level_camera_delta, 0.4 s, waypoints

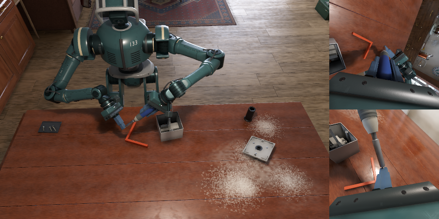R -219 972 703, 53 66 -54, -36 -40 -84, 0. L -98 862 703, -70 71 -4, -71 -71 -1, 29. Base. Camera 1121, -1 77 64, 100 1 0

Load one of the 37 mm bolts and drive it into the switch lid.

R505494501499499498501 L497503501500500501471
